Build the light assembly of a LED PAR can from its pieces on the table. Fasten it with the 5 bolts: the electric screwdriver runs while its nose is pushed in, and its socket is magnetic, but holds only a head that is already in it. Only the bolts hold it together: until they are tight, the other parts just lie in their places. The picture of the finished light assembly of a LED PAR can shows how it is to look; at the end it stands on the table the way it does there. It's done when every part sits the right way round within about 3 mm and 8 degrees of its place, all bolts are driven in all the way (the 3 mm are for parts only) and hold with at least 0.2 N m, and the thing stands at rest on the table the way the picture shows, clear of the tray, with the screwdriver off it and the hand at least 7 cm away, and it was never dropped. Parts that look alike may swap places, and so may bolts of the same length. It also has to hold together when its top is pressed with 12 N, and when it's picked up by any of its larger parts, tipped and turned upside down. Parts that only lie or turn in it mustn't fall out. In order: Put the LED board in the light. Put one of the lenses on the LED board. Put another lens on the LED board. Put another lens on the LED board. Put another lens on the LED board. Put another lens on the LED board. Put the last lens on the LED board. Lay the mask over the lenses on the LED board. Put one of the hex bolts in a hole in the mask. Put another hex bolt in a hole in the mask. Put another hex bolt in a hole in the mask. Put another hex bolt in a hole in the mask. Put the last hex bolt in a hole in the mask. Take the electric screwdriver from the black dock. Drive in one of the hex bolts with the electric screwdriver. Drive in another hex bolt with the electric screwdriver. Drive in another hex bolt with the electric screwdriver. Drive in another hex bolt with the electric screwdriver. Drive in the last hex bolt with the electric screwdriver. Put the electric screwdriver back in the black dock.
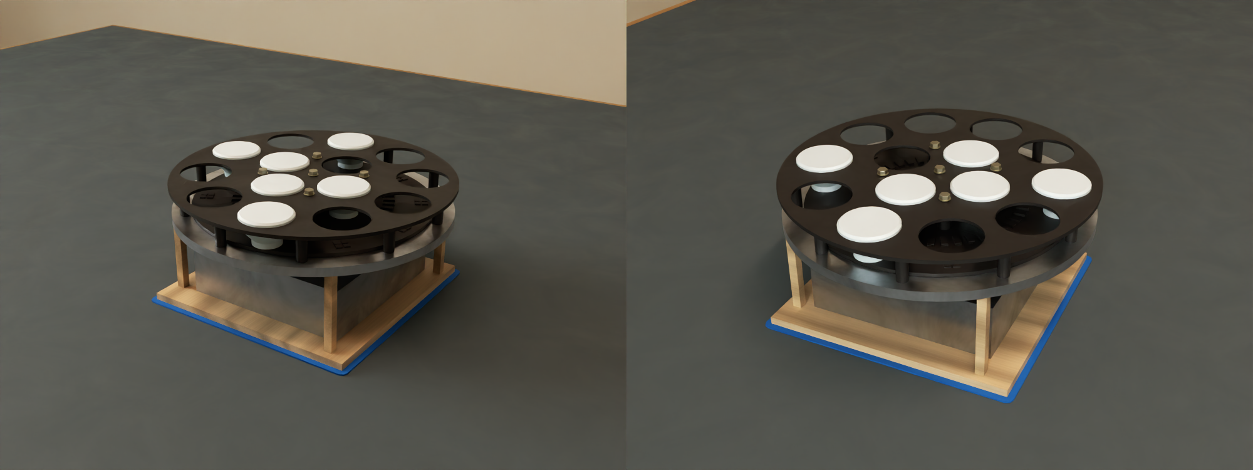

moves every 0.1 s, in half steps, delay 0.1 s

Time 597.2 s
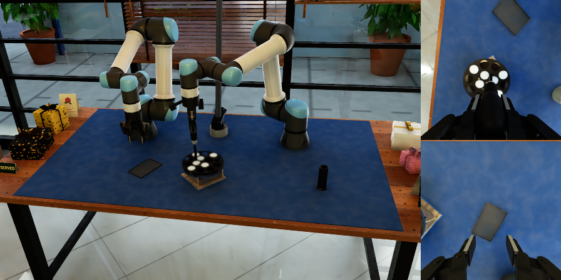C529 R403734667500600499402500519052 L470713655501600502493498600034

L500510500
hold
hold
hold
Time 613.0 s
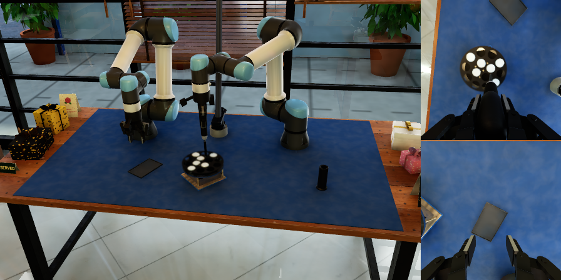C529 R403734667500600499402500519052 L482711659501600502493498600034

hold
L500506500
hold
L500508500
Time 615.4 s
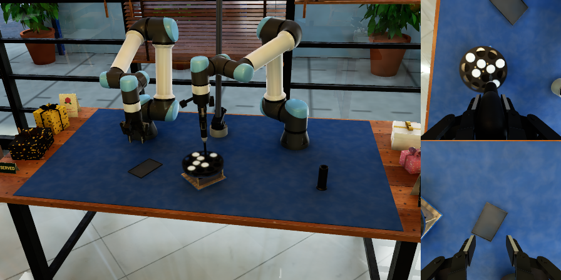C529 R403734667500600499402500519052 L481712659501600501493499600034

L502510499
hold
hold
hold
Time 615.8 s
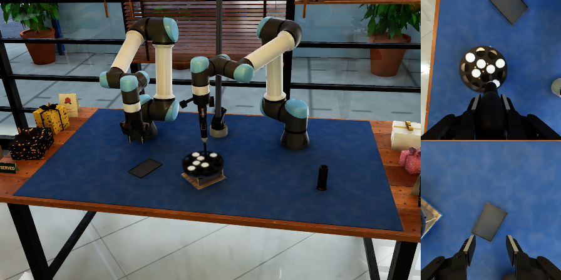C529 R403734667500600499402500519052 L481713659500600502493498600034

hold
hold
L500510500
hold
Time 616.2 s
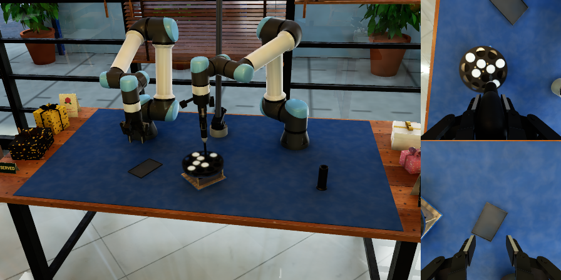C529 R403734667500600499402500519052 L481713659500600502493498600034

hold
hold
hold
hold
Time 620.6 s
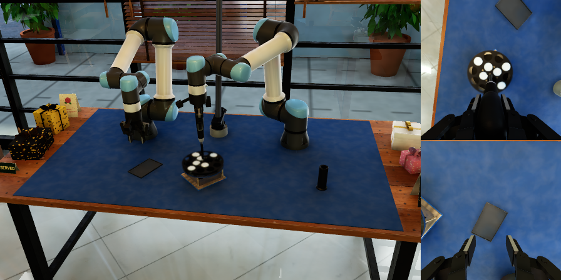C529 R403734667500600499402500519052 L478709652501600502493498600034

hold
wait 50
L500500500
L500504500
L497508499
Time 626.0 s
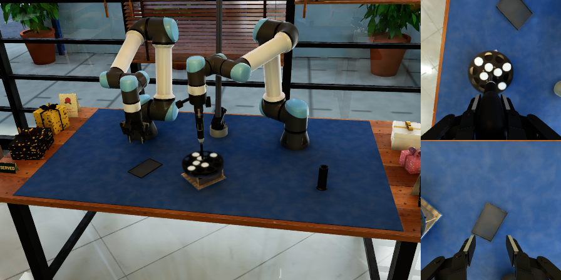C529 R403734666500600499402500519052 L478709652500600502493498600034

L497510499
L500510500
L501510502
hold
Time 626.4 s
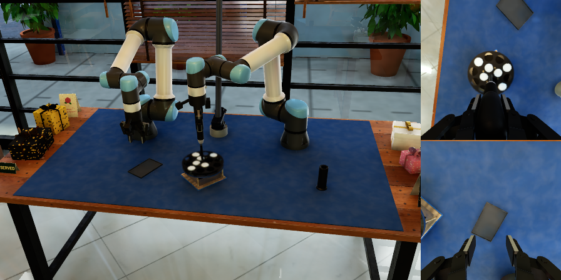C529 R403734667500600499402500519052 L477711651501600502493498600034

L500508500
hold
hold
L501508502
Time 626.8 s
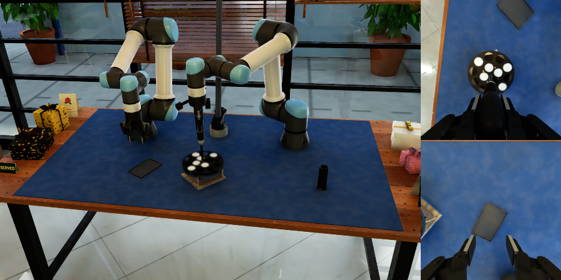C529 R403734667500600499402500519052 L477711651501600501493499600034

hold
hold
hold
L503510501
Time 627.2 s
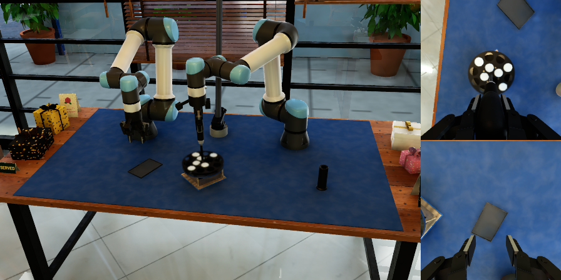C529 R403734667500600499402500519052 L477711651500600501493499600034

hold
hold
hold
hold
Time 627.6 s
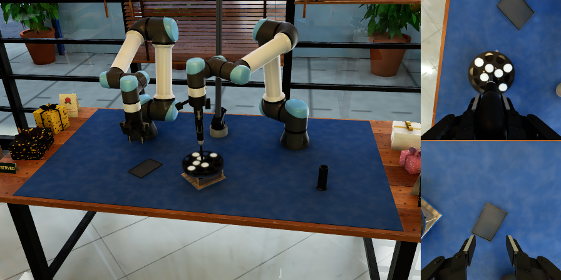C529 R403734667500600499402500519052 L477712652499600502493498600034

hold
hold
hold
hold
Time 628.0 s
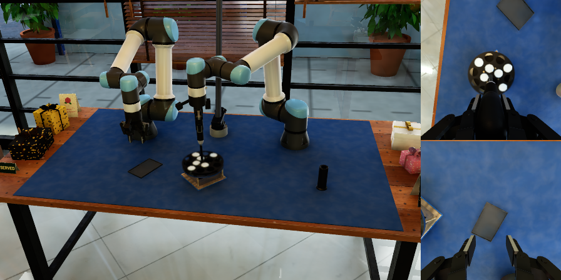C529 R403734667500600499402500519052 L477712651499600501493499600034

hold
hold
hold
hold
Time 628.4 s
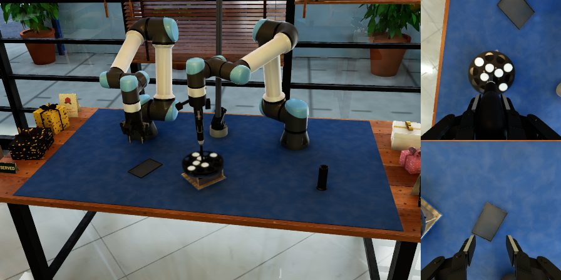C529 R403734667500600499402500519052 L477712651499600501493499600034

L503510501
hold
hold
L501508502
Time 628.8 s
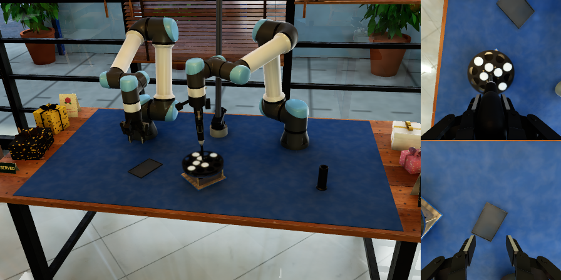C529 R403734667500600499402500519052 L477712651501600500493500600034

hold
L503510498
hold
hold
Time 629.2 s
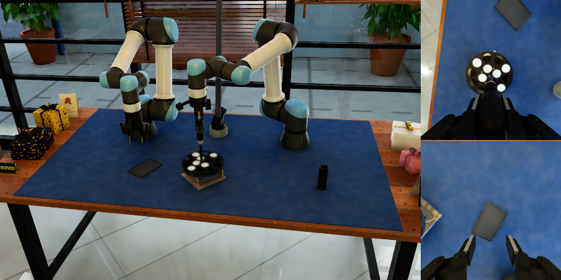C529 R403734667500600499402500519052 L477712652499600504493496600034

hold
hold
hold
hold
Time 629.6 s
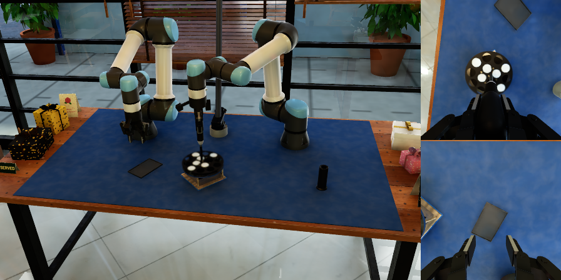C529 R403734667500600499402500519052 L477713652500600504493496600034

hold
L502502496
L502504496
L501506497
L500506496
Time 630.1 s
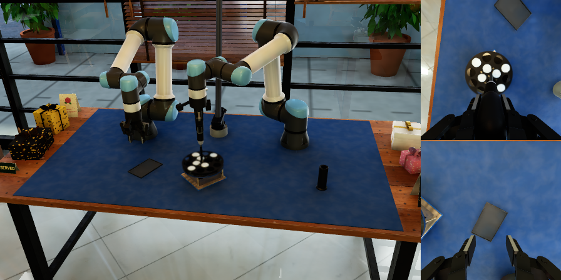C529 R403734667500600499402500519052 L477713652499600504493496600034

hold
L502506496
hold
L502506496
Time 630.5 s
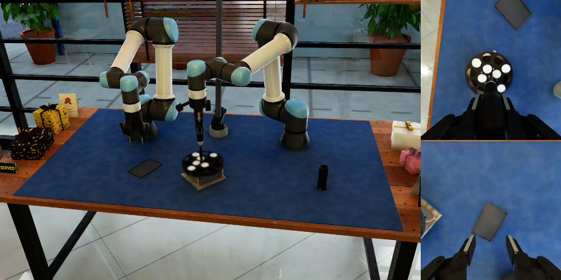C529 R403734667500600499402500519052 L477713652499600504493496600034

L501508497
hold
L502506496
L502508496
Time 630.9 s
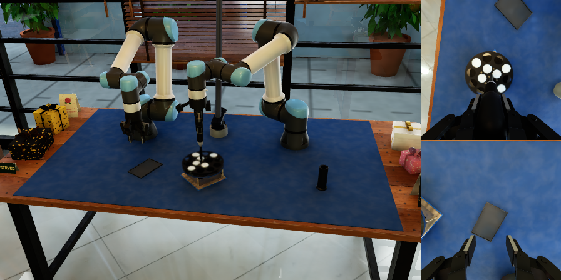C529 R403734667500600499402500519052 L477714652500600504493496600034

hold
hold
hold
hold
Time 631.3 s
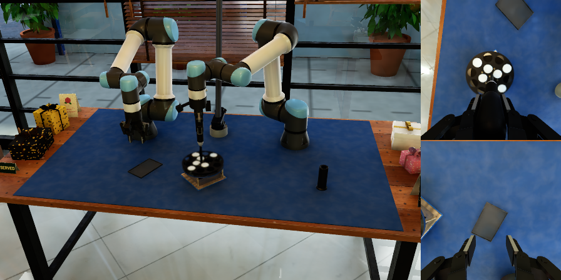C529 R403734667500600499402500519052 L477714652500600503493497600034

hold
L502510499
hold
L502508499
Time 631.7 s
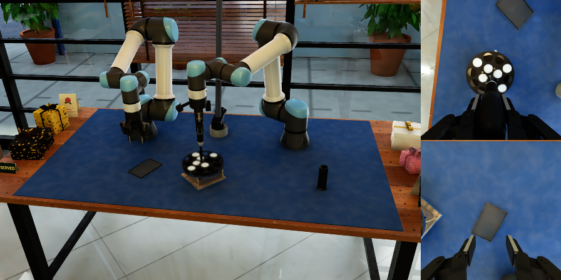C529 R403734667500600499402500519052 L477714652500600503493497600035

hold
hold
hold
hold
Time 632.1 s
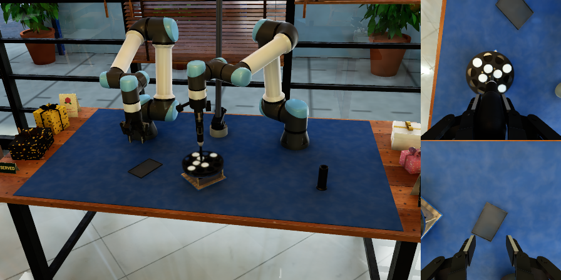C529 R403734667500600499402500519052 L478714652500600503493497600035

hold
hold
hold
hold
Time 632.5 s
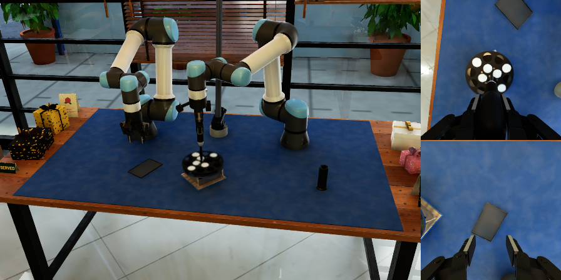C529 R403734667500600499402500519052 L477714652500600504493496600034

hold
hold
hold
hold
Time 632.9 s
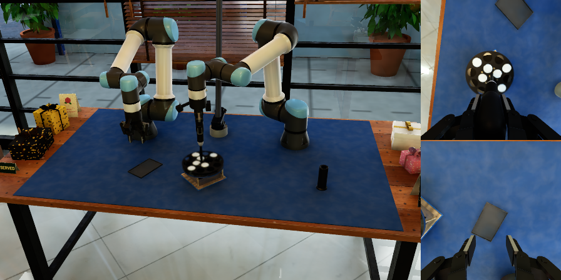C529 R403734667500600499402500519052 L478714652500600503493497600034

hold
hold
hold
hold
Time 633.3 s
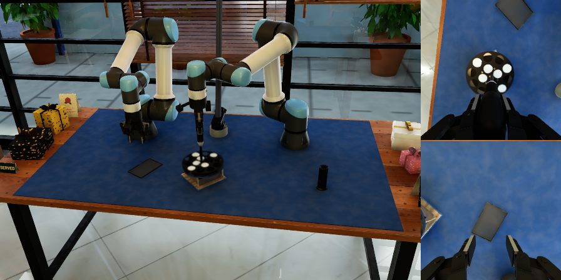C529 R403734667500600499402500519052 L478714652500600503493497600035

hold
hold
hold
hold
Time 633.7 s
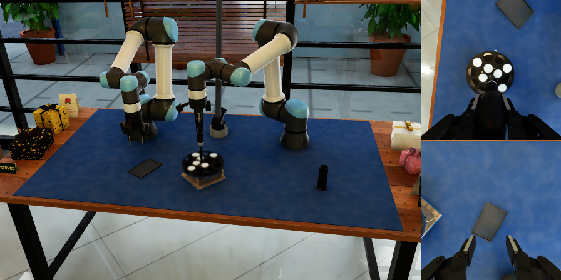C529 R403734667500600499402500519052 L477714652500600502493498600035

hold
hold
L500510500
L500510500
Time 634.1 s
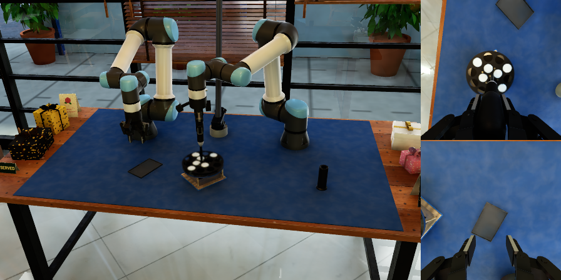C529 R403734667500600499402500519052 L477714652500600503493497600035

hold
hold
hold
hold
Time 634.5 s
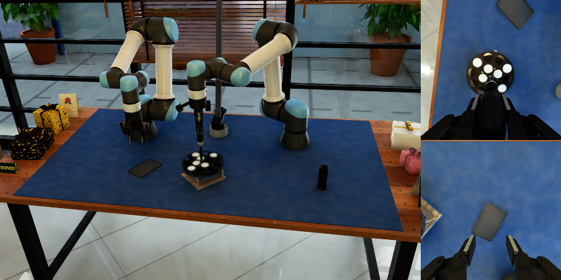C529 R403734667500600499402500519052 L477714652500600502493497600035

hold
hold
hold
hold
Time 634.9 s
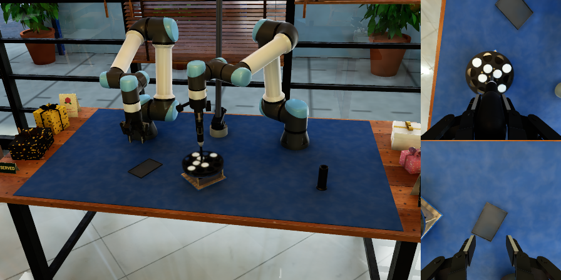C529 R403734667500600499402500519052 L477714652500600503493497600035

hold
hold
hold
hold
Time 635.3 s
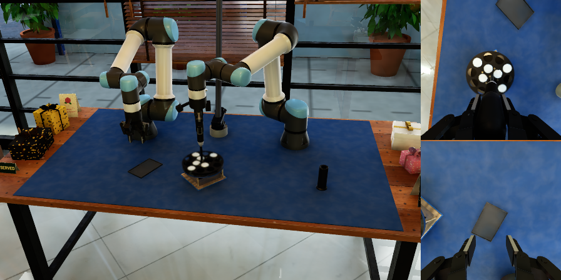C529 R403734667500600499402500519052 L477714652500600502493498600035

L502498496
L502486499
L502478499
L500474500
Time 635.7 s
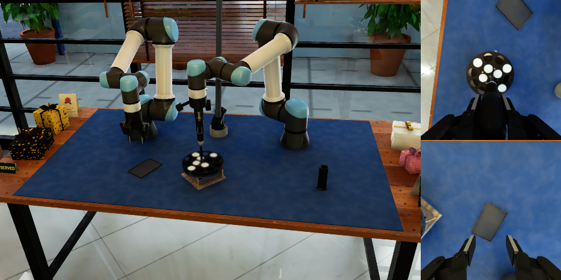C529 R403734666500600499402500519052 L477712652500600503493497600035

L499478498
hold
hold
hold
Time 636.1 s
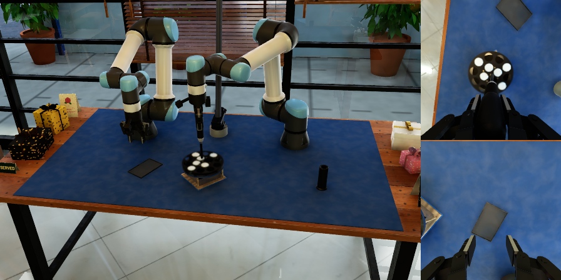C529 R403734667500600500402500519052 L477709651501600502493498600035

hold
hold
hold
hold
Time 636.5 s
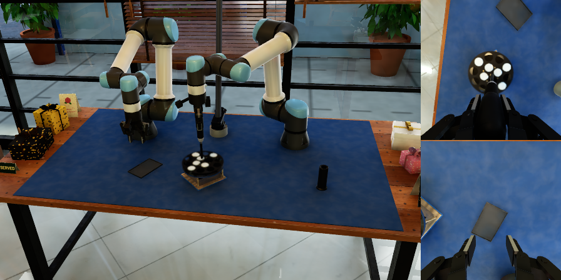C529 R403734667500600499402500519052 L477709651501600502493498600035

hold
hold
hold
hold
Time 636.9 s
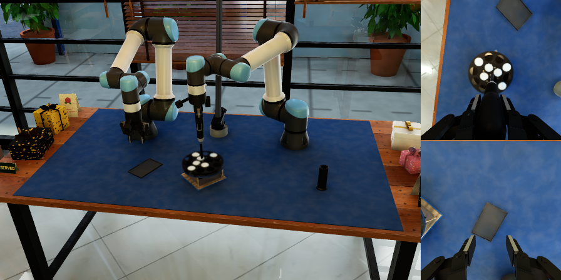C529 R403734667500600499402500519052 L477709651500600502493498600035

hold
hold
hold
hold
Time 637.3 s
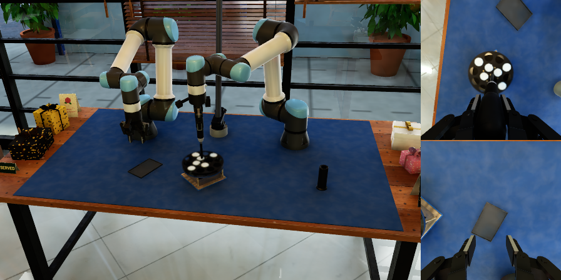C529 R403734667500600499402500519052 L477709651500600502493498600035

hold
hold
hold
hold
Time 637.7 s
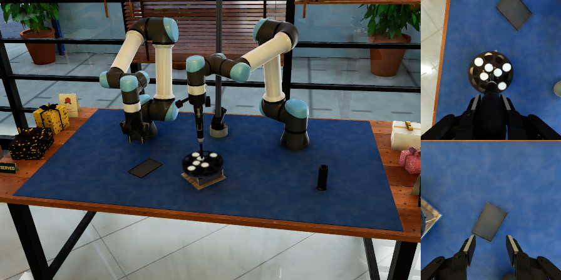C529 R403734667500600499402500519052 L477709651500600502493498600035

hold
hold
hold
hold
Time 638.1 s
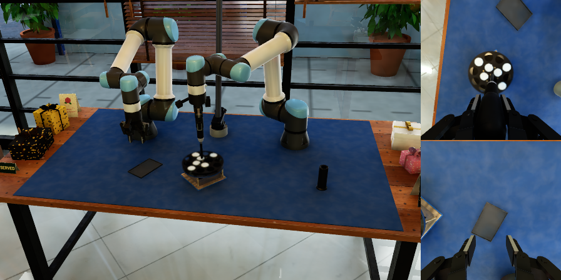C529 R403734667500600499402500519052 L477709651500600502493498600035

hold
hold
hold
hold
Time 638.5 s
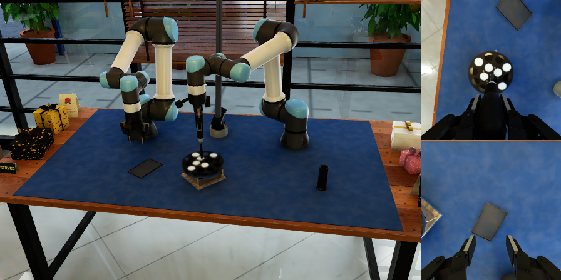C529 R403734667500600499402500519052 L477709651500600502493498600035

hold
hold
hold
hold
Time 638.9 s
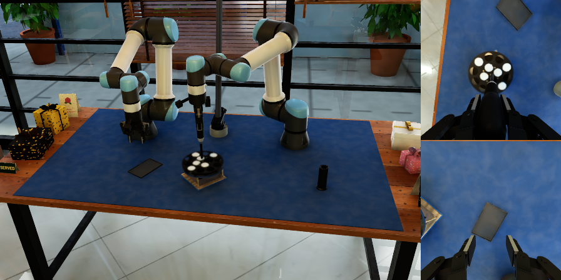C529 R403734667500600499402500519052 L477709651500600502493498600035

hold
hold
hold
hold
